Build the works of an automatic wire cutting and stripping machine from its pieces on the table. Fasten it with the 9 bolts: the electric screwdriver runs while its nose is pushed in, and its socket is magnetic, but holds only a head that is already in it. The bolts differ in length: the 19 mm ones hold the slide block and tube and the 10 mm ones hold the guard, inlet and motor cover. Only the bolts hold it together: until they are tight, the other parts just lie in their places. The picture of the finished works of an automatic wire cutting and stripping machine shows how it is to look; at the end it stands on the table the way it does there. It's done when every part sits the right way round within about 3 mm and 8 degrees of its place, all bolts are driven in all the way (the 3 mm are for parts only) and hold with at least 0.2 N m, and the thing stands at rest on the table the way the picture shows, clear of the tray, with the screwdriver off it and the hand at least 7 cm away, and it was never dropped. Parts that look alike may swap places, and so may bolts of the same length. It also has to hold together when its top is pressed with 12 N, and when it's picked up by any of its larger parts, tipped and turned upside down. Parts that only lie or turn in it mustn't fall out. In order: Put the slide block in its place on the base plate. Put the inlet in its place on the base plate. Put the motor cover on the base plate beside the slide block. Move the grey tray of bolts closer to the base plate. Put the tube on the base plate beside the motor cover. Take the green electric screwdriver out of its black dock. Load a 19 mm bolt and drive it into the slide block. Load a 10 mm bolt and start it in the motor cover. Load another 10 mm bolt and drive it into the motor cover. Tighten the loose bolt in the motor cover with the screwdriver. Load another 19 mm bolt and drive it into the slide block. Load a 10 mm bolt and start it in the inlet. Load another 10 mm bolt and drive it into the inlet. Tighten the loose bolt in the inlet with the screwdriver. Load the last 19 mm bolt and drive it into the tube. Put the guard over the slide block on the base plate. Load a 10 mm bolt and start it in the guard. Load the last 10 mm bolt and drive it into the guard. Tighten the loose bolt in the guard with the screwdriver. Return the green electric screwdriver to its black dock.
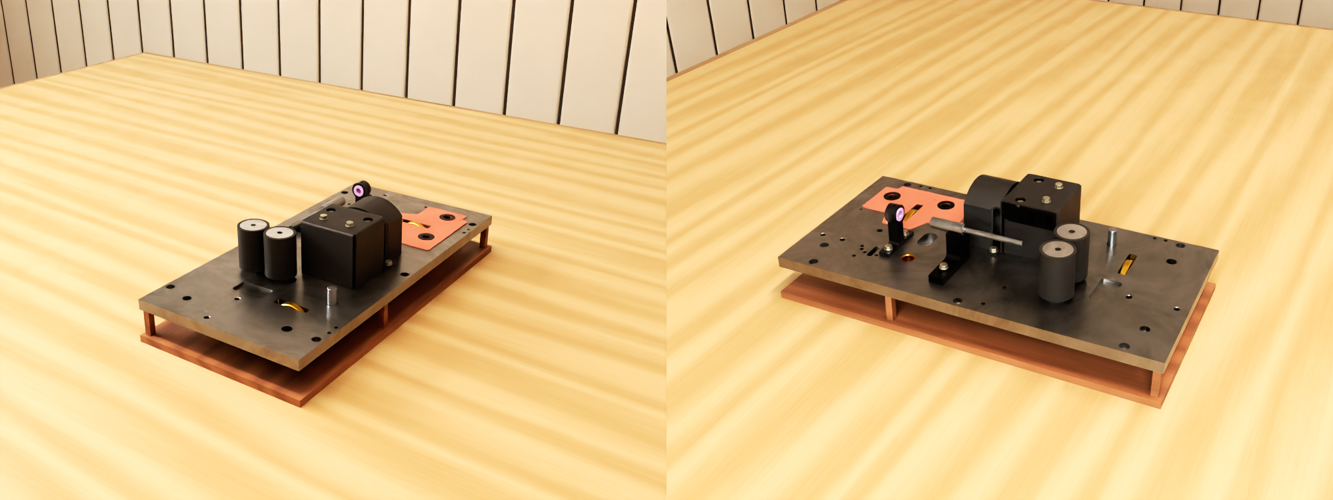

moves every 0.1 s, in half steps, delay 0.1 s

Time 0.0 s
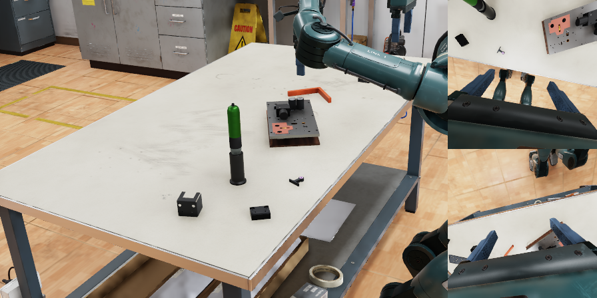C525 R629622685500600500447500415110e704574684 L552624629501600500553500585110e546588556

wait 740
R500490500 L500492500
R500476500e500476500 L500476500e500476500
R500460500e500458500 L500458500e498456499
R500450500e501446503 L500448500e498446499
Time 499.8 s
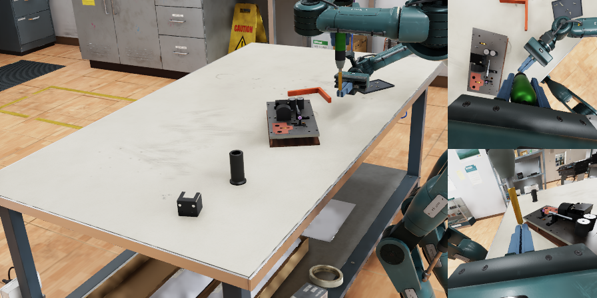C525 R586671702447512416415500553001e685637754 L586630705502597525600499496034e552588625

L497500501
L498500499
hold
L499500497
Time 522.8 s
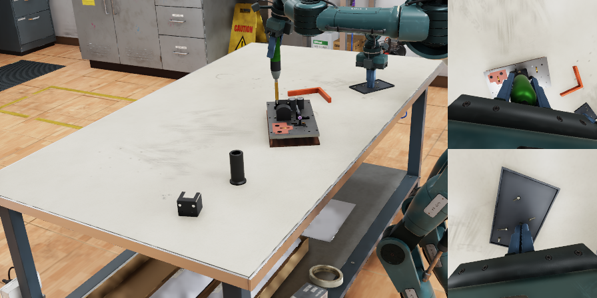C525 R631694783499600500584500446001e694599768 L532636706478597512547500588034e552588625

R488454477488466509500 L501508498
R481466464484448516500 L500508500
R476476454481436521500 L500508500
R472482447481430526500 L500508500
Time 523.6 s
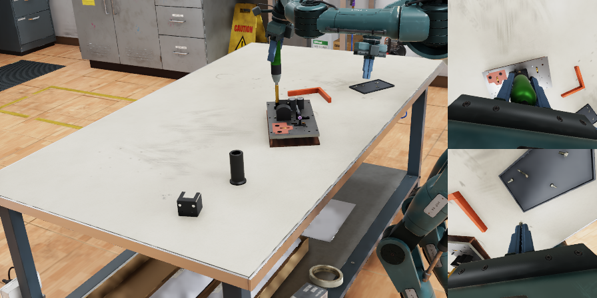C525 R621681765480593470594527523001e698599767 L532639706478597512547500588034e552590625

R464488438491436543500
R465490436494438547500
R463488435495440550500 L498510499
R463486435497442554500e491514499
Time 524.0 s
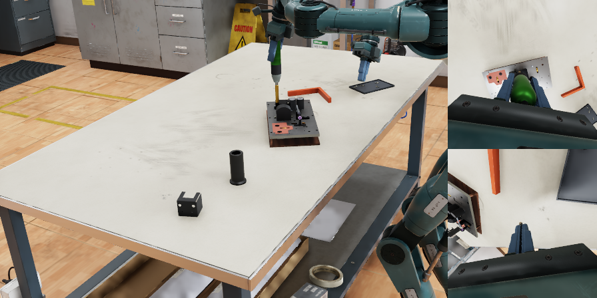C525 R613678750468581450553558561001e697603767 L532639706478597512547500588034e552590625

R465486436500444556500
R465488436501448558500
R463490435502450561500
R464492438504454562500 L500510500
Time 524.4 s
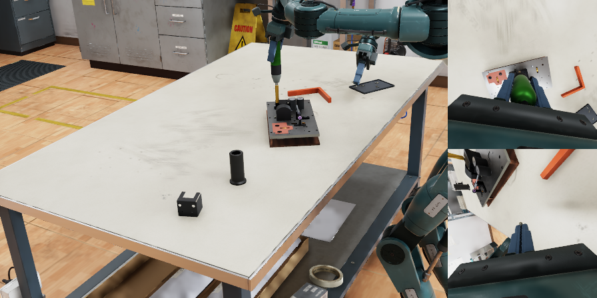C525 R606676737460567438505569572001e695608766 L532639706478597512547499588034e552590625

R465492436505456563500
R463490435506460566500
R460490433509464569500 L501510498
R461490436509468572500
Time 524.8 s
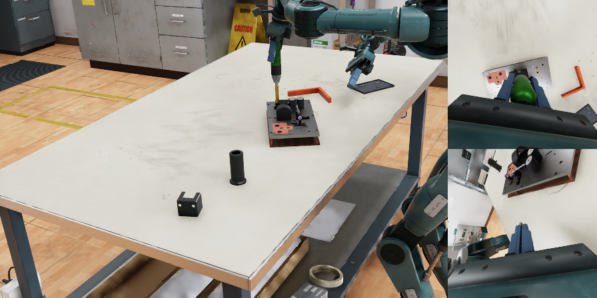C525 R598674723454549426451555567001e691617764 L532639706478597512547500588034e552590625

R464490438509472572500e481554480
R465494441509476569500 L500510500
R467494444508482562500
R473496455507490543500
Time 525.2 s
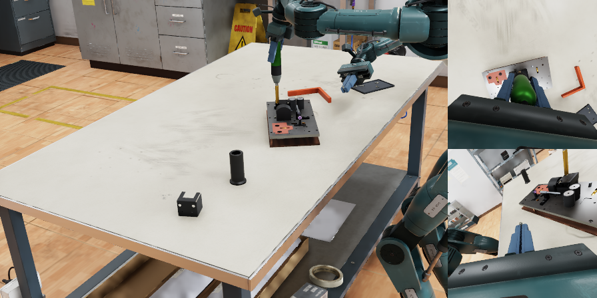C525 R589672709449528419419515556001e687630759 L532639706478597512547500588034e552590625

R479498467504494525500
R488500484
R496500495501500503500
hold
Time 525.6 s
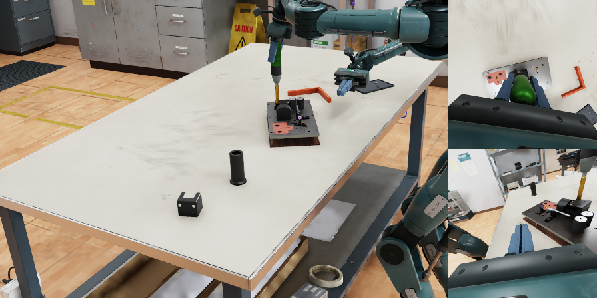C525 R586671704448521417415500553001e685633756 L532639706478597512547500588034e552590625

hold
L500510500
hold
L498510499
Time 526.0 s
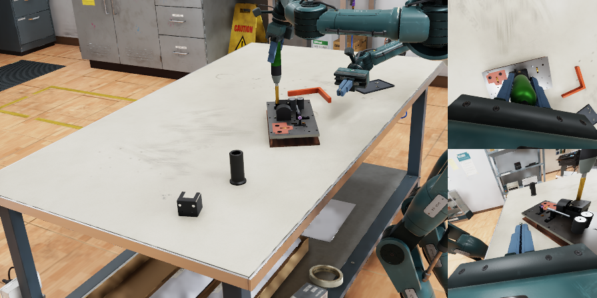C525 R586671703448521417416500553001e685633756 L532640706478597512547500588034e552590625

L498510499
hold
hold
L500510500
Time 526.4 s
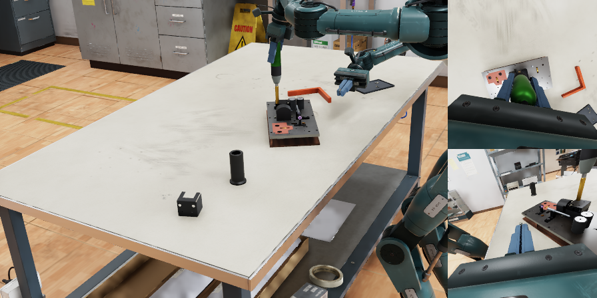C525 R586671703448521417415500553001e685633756 L532640706478597512547500588034e552590625

hold
hold
hold
hold
